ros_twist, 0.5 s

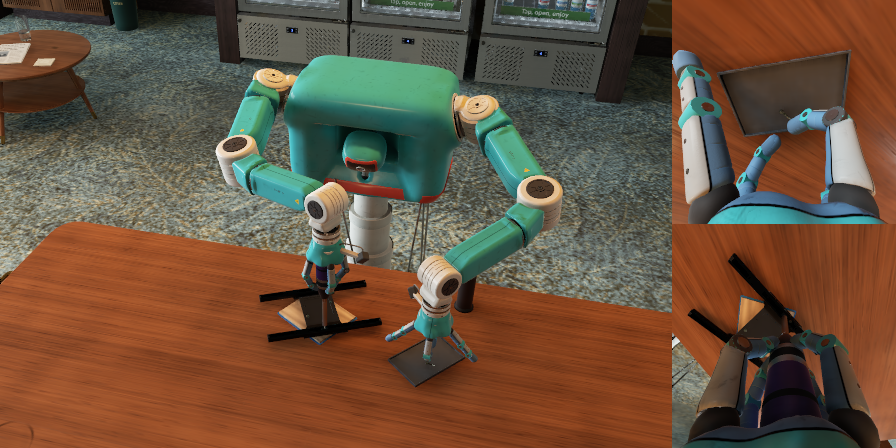R 511 11 161, 2 0 -100, 52 -85 1, 23, tips 0 -16 122, 18 0 122, 0 21 122, -18 0 122. L 536 257 44, 0 0 -100, -100 6 0, 15, tips 0 14 111, 94 0 110, 0 -14 111, -95 0 110. Base. Camera 1626 329 1156, -79 -21 -58, -26 96 1

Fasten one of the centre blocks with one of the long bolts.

right_twist: {linear: {x: -0.001, y: 0.000, z: -0.011}, angular: {x: 0.00, y: 0.00, z: 0.00}}
right_gripper: {position: 0.008}
right_thumb: {thumb_x: 0.000, thumb_y: 0.000, thumb_z: 0.000}
right_index: {index_x: 0.002, index_y: 0.000, index_z: 0.002}
right_middle: {middle_x: 0.000, middle_y: 0.000, middle_z: 0.002}
right_ring: {ring_x: 0.000, ring_y: 0.000, ring_z: 0.002}
left_twist: {linear: {x: 0.000, y: 0.000, z: 0.000}, angular: {x: 0.00, y: 0.00, z: 0.00}}
left_gripper: {position: 0.014}
left_thumb: {thumb_x: 0.000, thumb_y: 0.000, thumb_z: 0.000}
left_index: {index_x: 0.000, index_y: 0.000, index_z: 0.000}
left_middle: {middle_x: 0.000, middle_y: 0.000, middle_z: 0.000}
left_ring: {ring_x: 0.000, ring_y: 0.000, ring_z: 0.000}
cmd_vel: {linear: {x: 0.000, y: 0.000}, angular: {z: 0.000}}
